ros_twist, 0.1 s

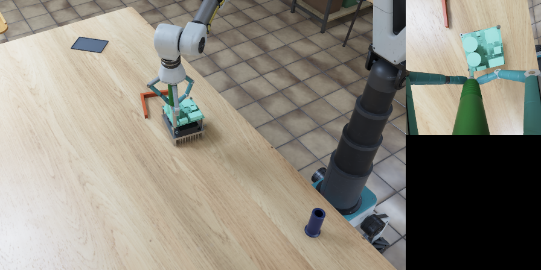R 594 -345 164, -5 -2 -100, -62 78 1, 21, tips 0 -19 165, 13 6 165, -17 7 166. Base. Camera 1096 591 1141, -38 -58 -72, -84 54 1

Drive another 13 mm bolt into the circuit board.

twist: {linear: {x: 0.000, y: 0.000, z: 0.000}, angular: {x: 0.00, y: 0.00, z: 0.00}}
gripper: {position: 0.006}
thumb: {thumb_x: 0.000, thumb_y: 0.000, thumb_z: 0.000}
index: {index_x: 0.000, index_y: 0.000, index_z: 0.000}
middle: {middle_x: 0.000, middle_y: 0.000, middle_z: 0.000}
cmd_vel: {linear: {x: 0.000, y: 0.000}, angular: {z: 0.00}}
